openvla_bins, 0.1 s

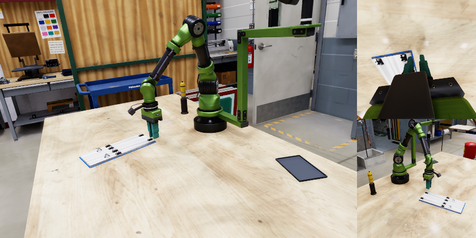R -112 73 1109, 8 94 33, 64 21 -74, 18. Camera 473, -8 -94 -33

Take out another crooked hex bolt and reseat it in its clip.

127 128 129 128 128 128 49
